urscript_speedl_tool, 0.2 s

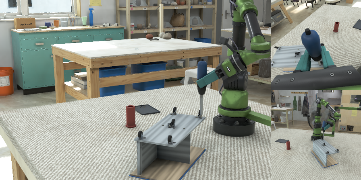R 227 284 1306, -80 53 28, 33 0 94, 32. Camera 540, 0 23 97, 100 2 0

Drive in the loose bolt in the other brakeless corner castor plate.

speedl(in_tool([-0.014, 0.000, 0.010, 0.00, 0.00, 0.00]), a=5)
rq_move(254)
